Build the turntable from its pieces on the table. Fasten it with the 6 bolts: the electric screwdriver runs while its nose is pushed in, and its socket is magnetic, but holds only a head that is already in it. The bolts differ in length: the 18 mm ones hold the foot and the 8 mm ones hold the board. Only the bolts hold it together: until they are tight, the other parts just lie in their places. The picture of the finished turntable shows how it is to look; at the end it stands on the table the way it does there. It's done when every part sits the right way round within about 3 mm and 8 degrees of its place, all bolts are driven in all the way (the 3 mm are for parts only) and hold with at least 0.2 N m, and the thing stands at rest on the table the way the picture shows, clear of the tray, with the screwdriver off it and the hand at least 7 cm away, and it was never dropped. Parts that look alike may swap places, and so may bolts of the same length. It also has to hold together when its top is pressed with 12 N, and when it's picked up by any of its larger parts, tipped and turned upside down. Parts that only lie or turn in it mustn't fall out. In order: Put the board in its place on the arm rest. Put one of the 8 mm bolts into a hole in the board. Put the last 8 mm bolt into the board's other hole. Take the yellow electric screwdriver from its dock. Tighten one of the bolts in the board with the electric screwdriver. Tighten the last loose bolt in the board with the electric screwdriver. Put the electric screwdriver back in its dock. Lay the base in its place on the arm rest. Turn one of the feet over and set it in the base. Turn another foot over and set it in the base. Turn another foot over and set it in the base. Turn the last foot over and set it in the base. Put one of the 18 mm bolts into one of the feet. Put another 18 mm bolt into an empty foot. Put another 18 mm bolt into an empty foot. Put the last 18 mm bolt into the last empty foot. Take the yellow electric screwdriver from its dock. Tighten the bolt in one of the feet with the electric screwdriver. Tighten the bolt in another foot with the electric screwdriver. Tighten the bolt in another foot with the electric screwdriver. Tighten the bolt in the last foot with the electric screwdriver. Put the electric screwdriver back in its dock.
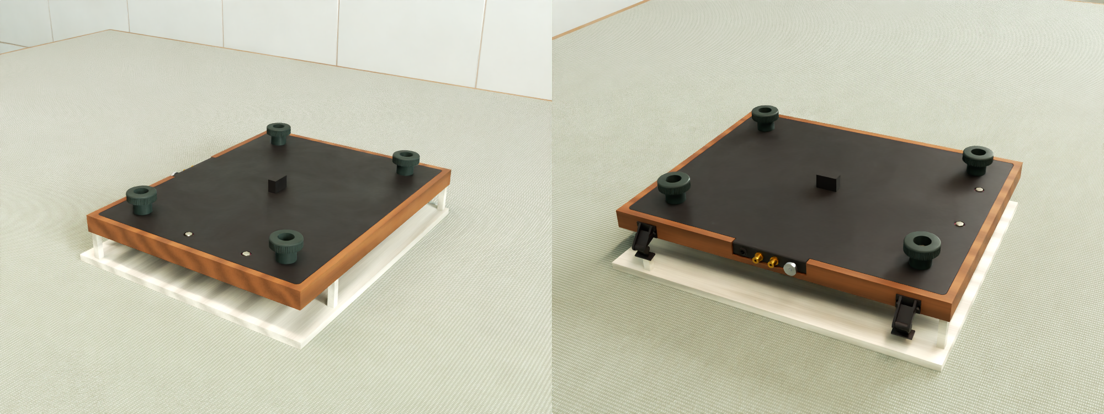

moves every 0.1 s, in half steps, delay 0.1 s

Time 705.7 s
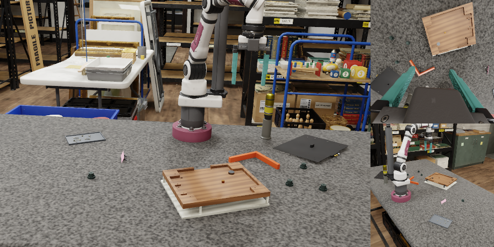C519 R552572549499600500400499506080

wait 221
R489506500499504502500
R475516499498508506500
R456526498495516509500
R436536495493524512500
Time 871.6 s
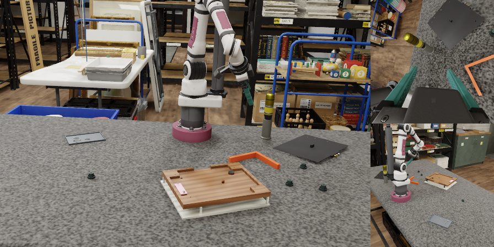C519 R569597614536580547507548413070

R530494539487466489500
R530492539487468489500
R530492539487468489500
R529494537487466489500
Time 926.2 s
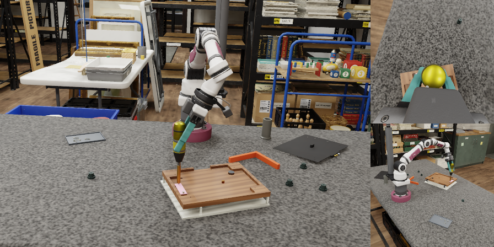C519 R495611515456590498495500600036

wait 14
R498500499500490500500
R499498497500478500500
R499498497500472500500
R501498498501468498500
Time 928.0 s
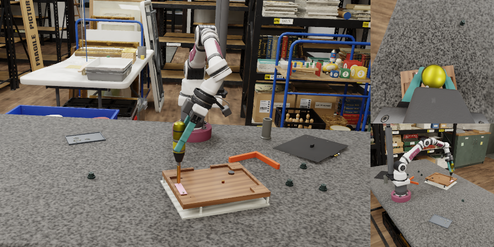C519 R495611515457590494487501599036

R500498500501466498500
R500498500503466499500
R500498500503466499500
R501498498500464500500
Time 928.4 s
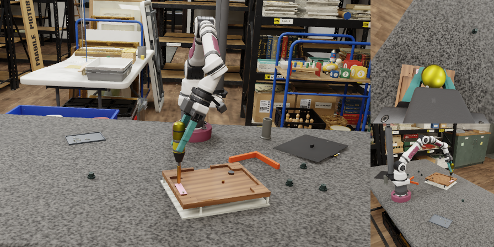C519 R495611514461590484463501593036

R501498498499464502500
R500498500499466502500
R500498500499466502500
R500498500502466501500
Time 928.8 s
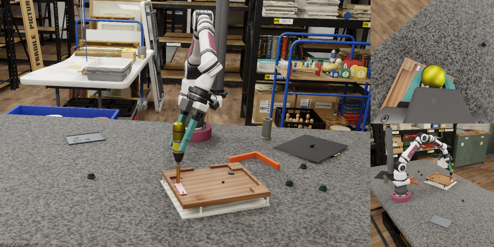C519 R495611513466590473439501579036

R503498499503466499500
R503498497500466500500
R503496499500466500500
R503496499500464500500
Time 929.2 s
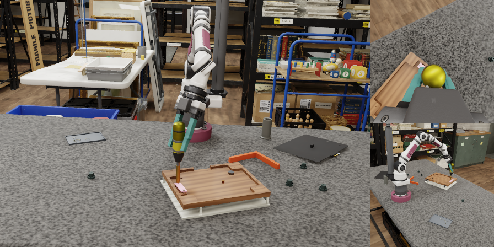C519 R496611512474590465421500561036

R503498499500464500500
R503498499500466500500
R503498499500466500500
R503498499500466500500
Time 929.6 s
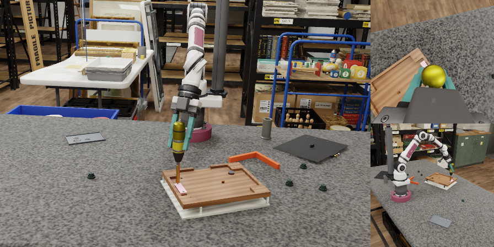C519 R497611511484590459407500537036

R504498501500470500500
R504498501500474500500
R502498501500484500500
R500498500
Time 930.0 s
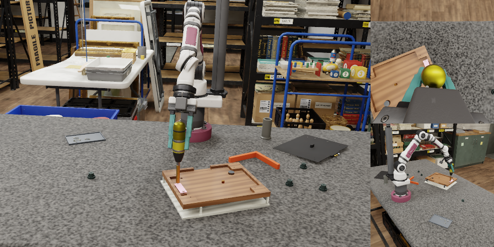C519 R498611511493590456401500515036

hold
hold
hold
hold
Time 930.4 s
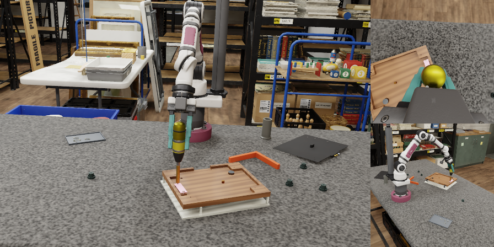C519 R498611510494590456401500513036

hold
hold
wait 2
R500498500500498500500
hold
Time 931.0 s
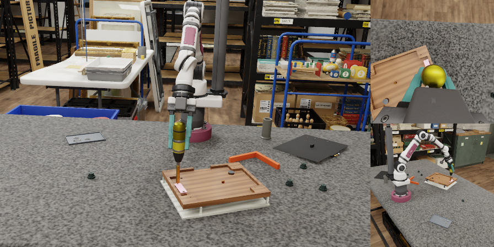C519 R498611510494590456401500513036

hold
hold
hold
hold
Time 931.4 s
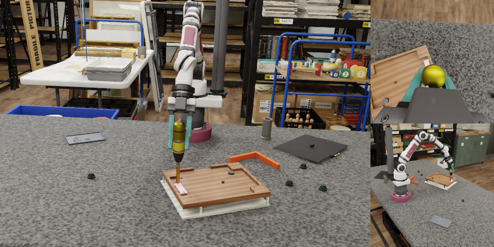C519 R498611510495590456401500512036

hold
hold
hold
R499500502
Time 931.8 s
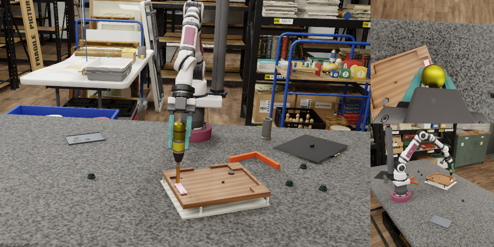C519 R498611510495590456401500512036

hold
hold
hold
hold
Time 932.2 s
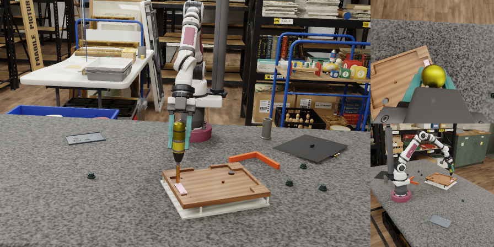C519 R498611510495589456401500512036

hold
hold
hold
hold
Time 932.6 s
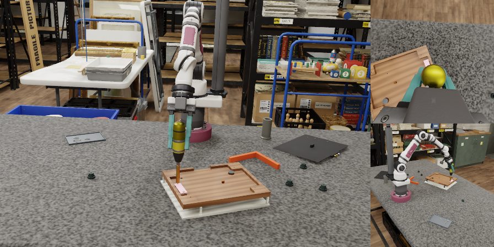C519 R498611510495589456401500512036

hold
hold
hold
hold
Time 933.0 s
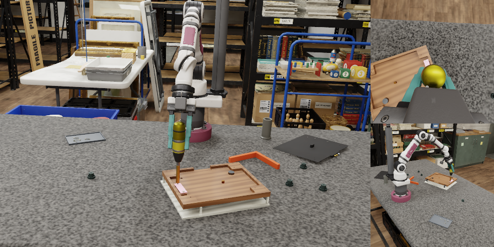C519 R498611511495589456401500512036

hold
hold
hold
hold
hold
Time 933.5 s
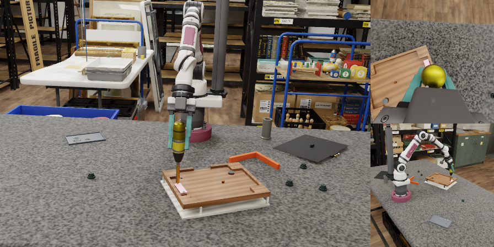C519 R498611511495589456401500512036

hold
hold
R502500501
hold
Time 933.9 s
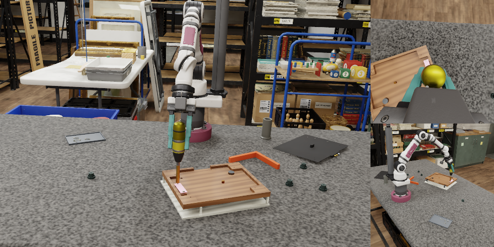C519 R498611511495589456401500512036

hold
hold
hold
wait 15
R500504500
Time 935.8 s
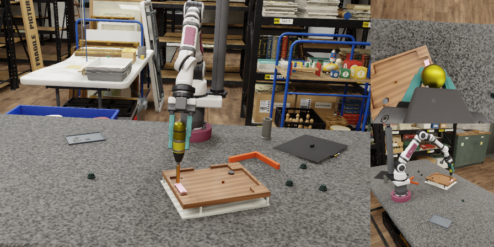C519 R498611511494590456401500512036

R500506500
R499508497
R499510497
hold
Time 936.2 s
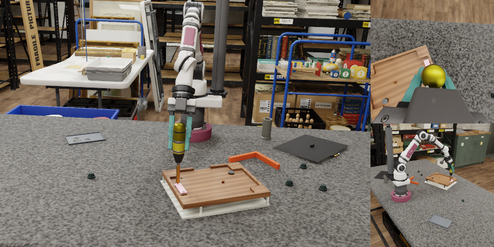C519 R498612510495590456401500512036

hold
hold
hold
hold
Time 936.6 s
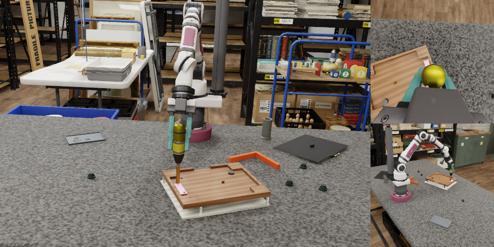C519 R498612510495590456401500512036

hold
hold
hold
hold
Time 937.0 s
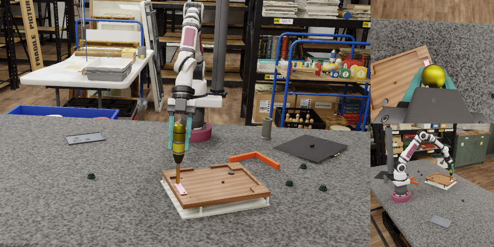C519 R498612510495590456401500512036

hold
hold
hold
hold
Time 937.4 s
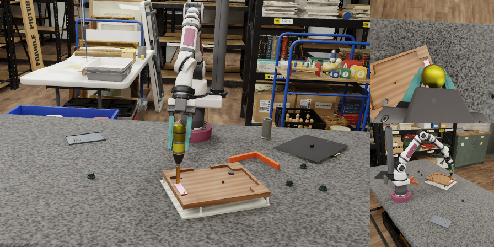C519 R498612510495590456401500512036

hold
R500502500
R500500500
R500500500
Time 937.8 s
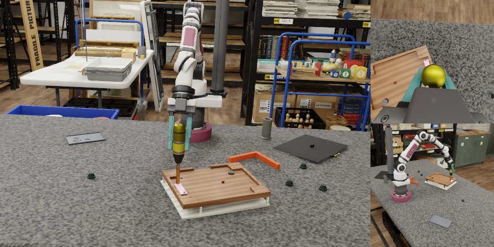C519 R498612510495590456401500512036

R500500500
hold
hold
hold
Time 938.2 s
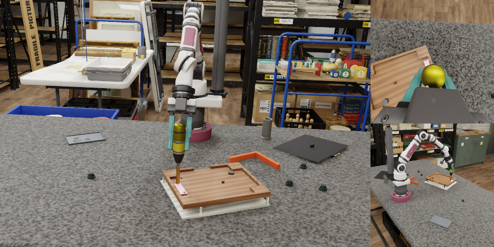C519 R498612510495590456401500512036

hold
hold
hold
hold
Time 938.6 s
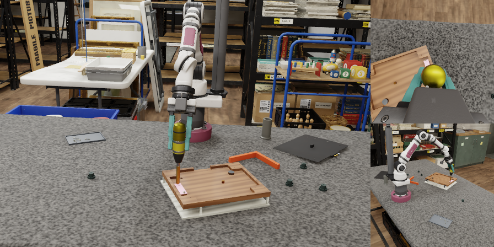C519 R498612510495590456401500512036

hold
hold
hold
hold
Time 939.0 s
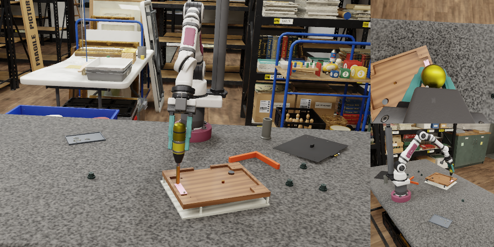C519 R498612510495590456401500512036

hold
hold
hold
hold
